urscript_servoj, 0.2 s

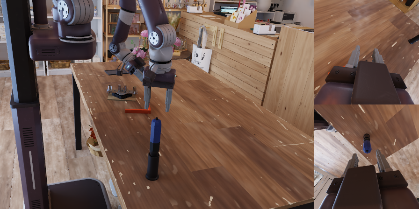R joints 60 27 35 87 5 32 -124, 265 -527 1040, 3 4 -100, 87 -50 0, 56. L joints -33 54 33 108 -13 -69 -4, 398 -85 962, 55 -60 -58, -74 -67 0, 40. Torso joints 869. Base. Camera -71 -1327 1426, 35 84 -40, 93 -36 7
servoj([1.0500, 0.4713, 0.6079, 1.5212, 0.0858, 0.5610, -2.1701]) # right
rq_move(104) # right
servoj([-0.5744, 0.9348, 0.5695, 1.8923, -0.2318, -1.2069, -0.0687]) # left
rq_move(146) # left
set_torso([0.869])
set_base([0.000, 0.000, 0.0000])

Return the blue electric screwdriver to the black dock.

halt
